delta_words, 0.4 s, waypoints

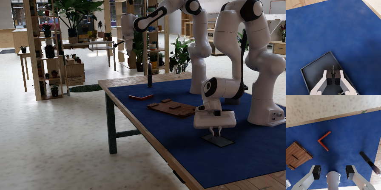R -115 280 2209, 0 100 0, -15 0 99, 50. L 330 564 1336, 0 72 -70, -100 2 3, 6. Camera 610, -1 26 97, 100 3 0

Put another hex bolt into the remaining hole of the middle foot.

L left 103 up 50 away 115 tipnear 3 cw 2 tipright 19 close 6
